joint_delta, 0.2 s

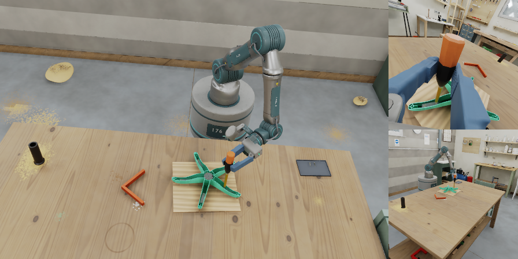R joints -27 34 127 -98 73 -19, 561 3 188, 62 -75 -24, -77 -64 0, 31. Torso joints 110. Base. Camera 1503 -129 1283, -71 -1 -70, -6 100 6

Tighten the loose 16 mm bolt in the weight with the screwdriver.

R500508499498501508491 B500500500
